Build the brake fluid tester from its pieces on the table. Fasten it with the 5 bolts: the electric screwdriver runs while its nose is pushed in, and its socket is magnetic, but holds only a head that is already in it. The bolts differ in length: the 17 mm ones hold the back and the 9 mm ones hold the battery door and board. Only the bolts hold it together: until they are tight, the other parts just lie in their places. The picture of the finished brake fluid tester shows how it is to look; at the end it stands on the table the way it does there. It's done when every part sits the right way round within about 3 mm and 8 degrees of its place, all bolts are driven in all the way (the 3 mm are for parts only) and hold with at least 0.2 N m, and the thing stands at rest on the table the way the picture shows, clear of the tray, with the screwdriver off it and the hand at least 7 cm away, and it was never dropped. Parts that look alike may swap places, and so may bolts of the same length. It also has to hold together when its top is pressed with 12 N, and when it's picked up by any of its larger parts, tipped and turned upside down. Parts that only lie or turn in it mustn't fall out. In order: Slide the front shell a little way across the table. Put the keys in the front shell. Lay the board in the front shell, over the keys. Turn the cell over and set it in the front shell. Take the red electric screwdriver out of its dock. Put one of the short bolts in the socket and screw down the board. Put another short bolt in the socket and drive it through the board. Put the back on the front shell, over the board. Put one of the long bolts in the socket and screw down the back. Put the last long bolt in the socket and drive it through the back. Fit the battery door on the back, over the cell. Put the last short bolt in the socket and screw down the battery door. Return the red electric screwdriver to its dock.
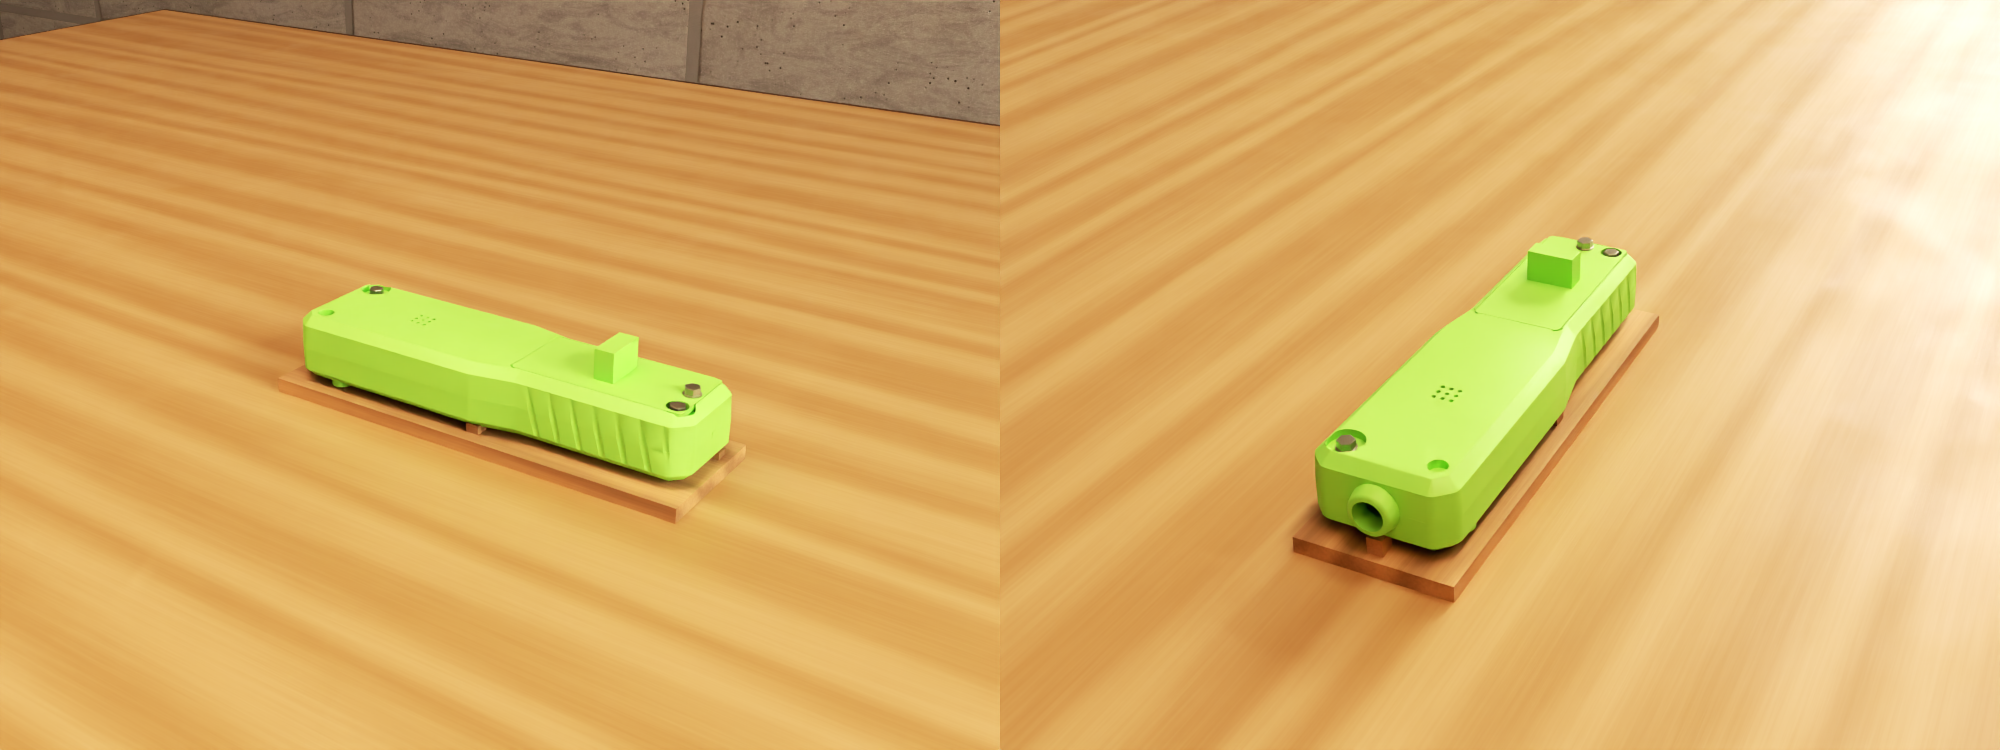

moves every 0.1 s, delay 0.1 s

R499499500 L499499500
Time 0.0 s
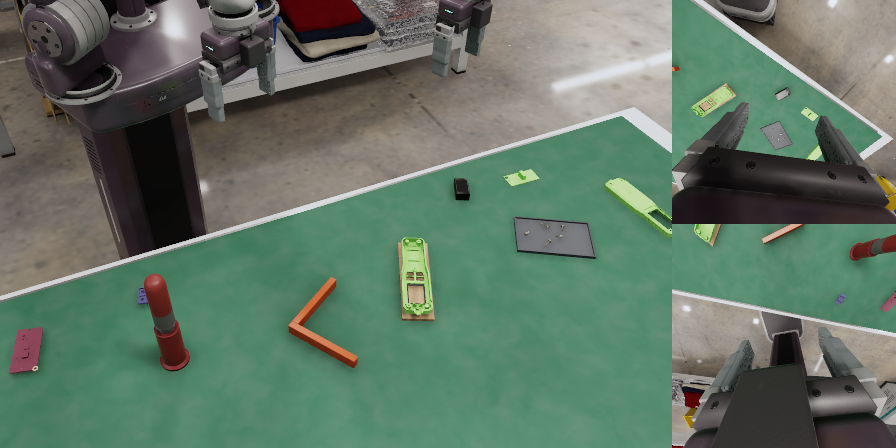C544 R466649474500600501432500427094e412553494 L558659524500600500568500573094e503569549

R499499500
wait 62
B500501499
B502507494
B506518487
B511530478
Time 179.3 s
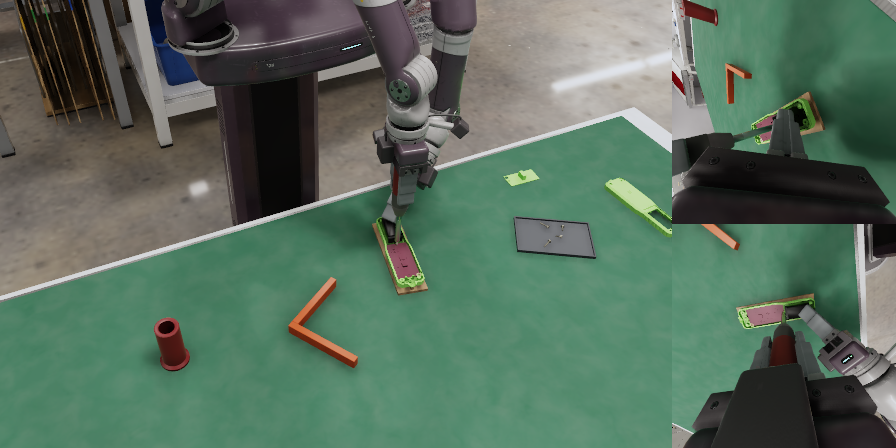C544 R532696473502600500478500598032e496583497 L529721484458566437536575555000e550615526

hold
R499500500
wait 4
R499499499
hold
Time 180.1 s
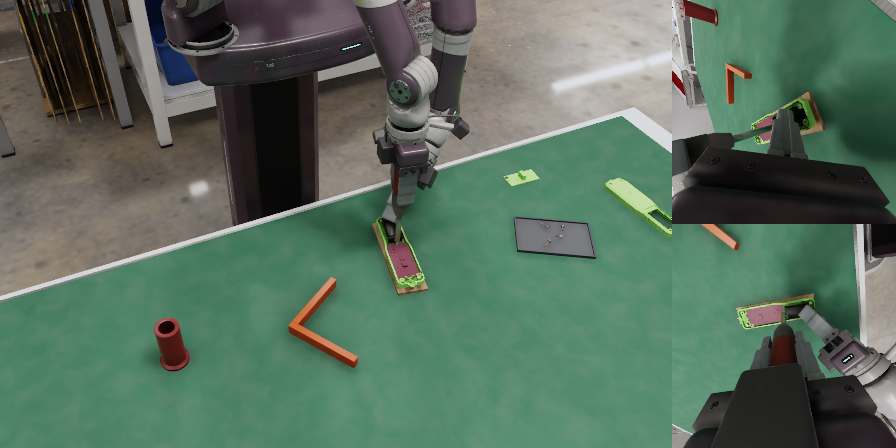C544 R532696473502600501478500598032e496584496 L529721484458566437536575555000e550615526

R500499499
hold
R501500500
R501499501
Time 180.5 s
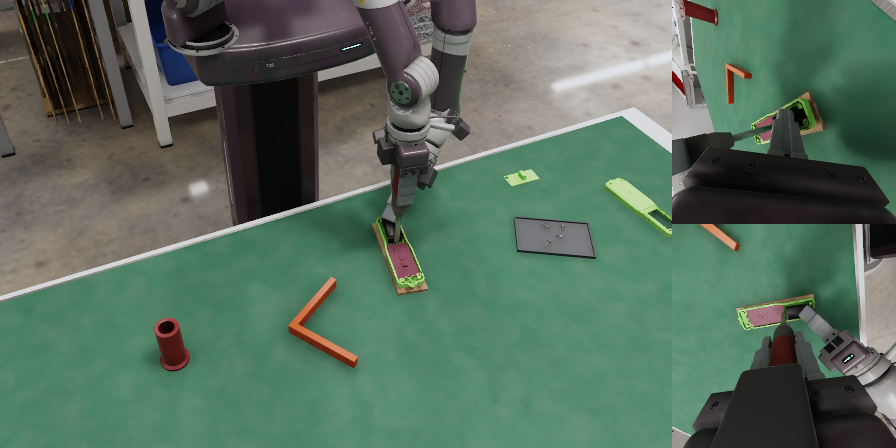C544 R532696473501600501478499598032e496584496 L529721484458566437536575555000e550615526

R501499502
R500499502
R498500502
hold
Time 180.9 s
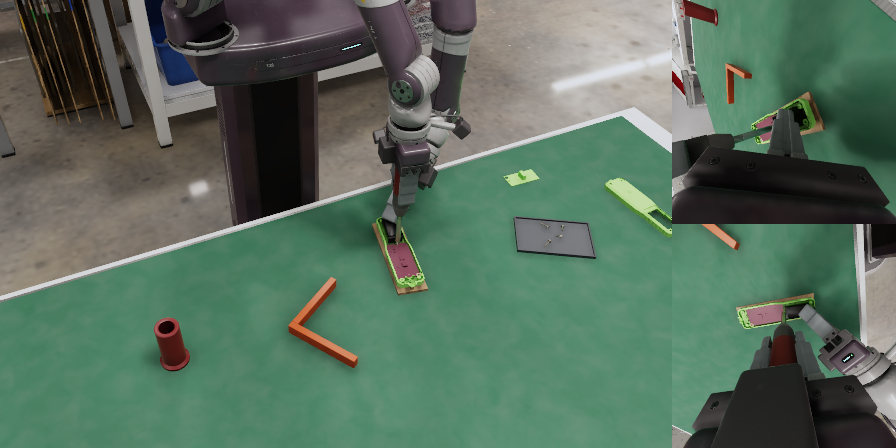C544 R533696473501600500478500598032e496584496 L529721484458566437536575555000e550615526

R497499501
R497499500
R497500499
R498500499
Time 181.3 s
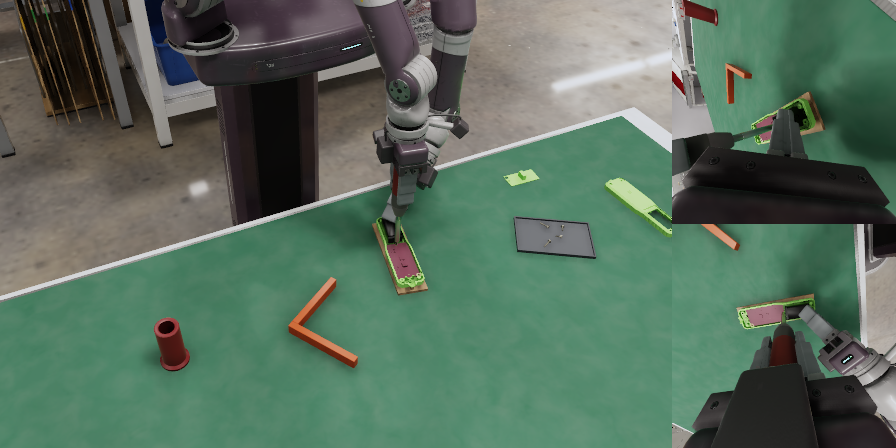C544 R532696473502600500478500598032e496583496 L529722484458566437536575555000e550615526

R499499499
R500499499
R502500499
R502499500
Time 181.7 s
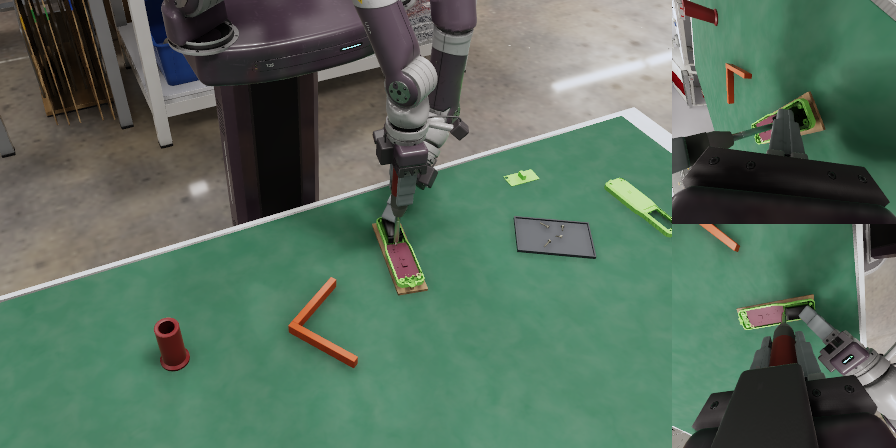C544 R532696473501600501478499598032e496584496 L529721484458566437536575555000e550615526

R502499501
R501499501
R500499502
R499500502
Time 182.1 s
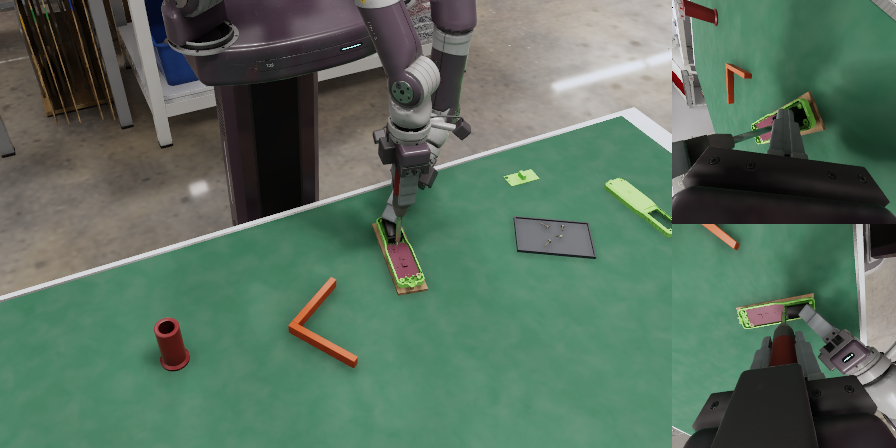C544 R533696473501600501478499598032e496584496 L529721484458566437536575555000e550615526

R498500502
R497500502
R496499501
R496500500
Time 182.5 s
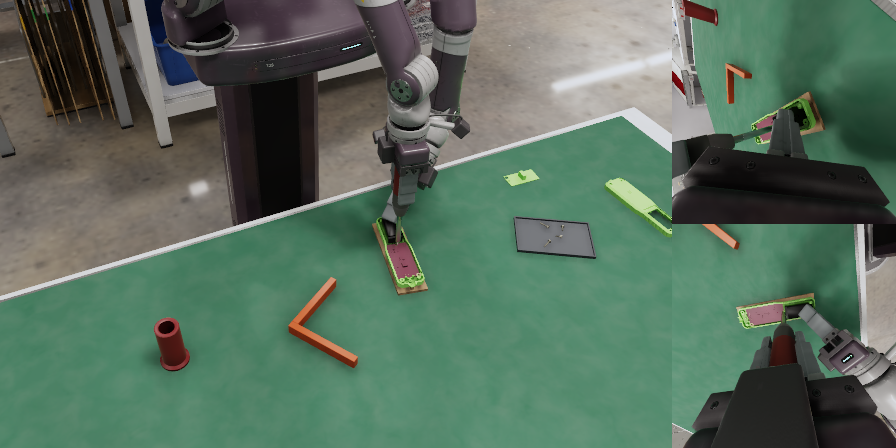C544 R533696473502600500478501598032e496583497 L529721484458566437536575555000e550615526

R497500499
R498500499
R500500498
R501499498
